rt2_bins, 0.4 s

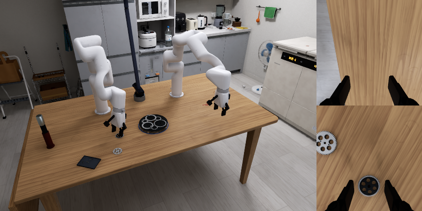R 428 -285 46, 10 -20 -97, -88 -47 1, 64. L 583 400 120, 0 0 -100, -100 0 0, 77. Camera 1560 -420 902, -80 30 -52, 37 93 -3

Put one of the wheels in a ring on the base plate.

0 128 128 124 128 127 127 72 128 128 128 128 128 128 34
